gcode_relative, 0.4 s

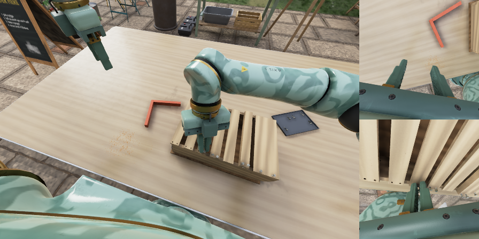R 351 -2 98, -35 -19 -92, 47 -88 1, 6. L 452 331 245, -1 0 -100, -50 -86 1, 49. Base. Head 18 57. Camera 196 22 459, 52 17 -84, 31 -95 0

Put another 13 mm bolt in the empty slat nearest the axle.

T1 G91 G1 X0.0 Y0.0 Z0.0 A0.0 B0.0 C0.0 S21.1
